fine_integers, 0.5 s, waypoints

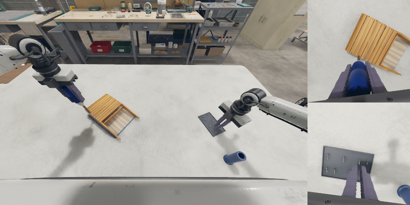R 413 -385 37, -2 5 -100, -92 -40 -1, 9. L 480 392 203, 1 0 -100, -1 -100 0, 37. Base. Head 0 52. Camera 145 0 606, 62 0 -79, 0 -100 0
41292,-38479,3650,-25949,17076,633,928,48018,39180,20261,31398,-99,90,3662,0,0,0,15,9074

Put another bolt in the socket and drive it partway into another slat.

41268,-38506,3656,-25946,17078,629,964,47972,39211,20129,31398,-95,109,6,-10,-5,1,31,9093
